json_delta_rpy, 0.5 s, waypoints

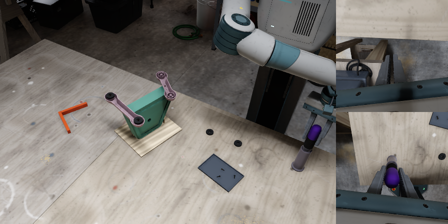R 412 219 169, 4 0 -100, -16 -99 0, 35. L 565 443 61, -1 3 -100, -98 -19 1, 8. Base. Camera 1270 158 976, -61 -37 -70, -53 85 0

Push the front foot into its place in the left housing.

{"right": {"position": {"x": 0.0, "y": -0.3, "z": 0.2}, "rotation": {"roll": 0.0, "pitch": 0.2, "yaw": 0.0}, "grip": 0.48}, "left": {"position": {"x": -0.1, "y": 0.1, "z": 0.0}, "rotation": {"roll": 0.1, "pitch": -0.1, "yaw": 0.0}}, "base": {"forward": 0.1, "left": -0.2, "turn_left": 0.0}}
